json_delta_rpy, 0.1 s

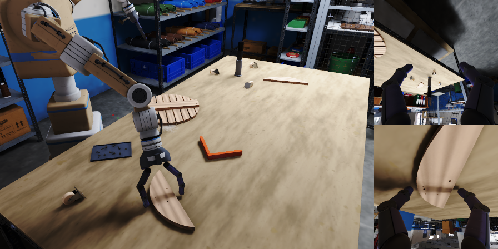R 361 -760 20, 10 -49 -87, 98 21 0, 95, tips 0 -56 146, 0 55 147. L 433 269 266, 42 0 -91, 0 100 1, 99, tips 0 58 146, 0 -58 147. Base. Camera 291 -1325 606, 21 83 -51, 97 -24 0

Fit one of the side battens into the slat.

{"right": {"position": {"x": 0.2, "y": -1.0, "z": -0.3}}}
